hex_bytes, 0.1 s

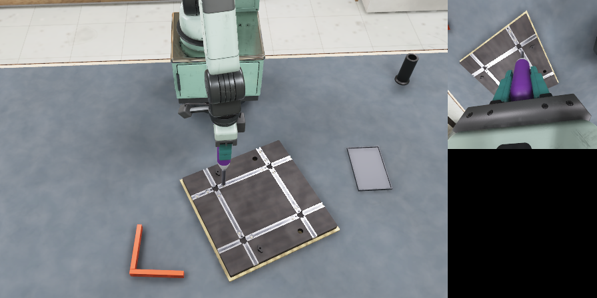R 2 877 632, 0 100 0, -9 0 100, 34. Camera 1071, 0 81 58, 100 0 0

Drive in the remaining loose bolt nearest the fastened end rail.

800800800800800800BD3
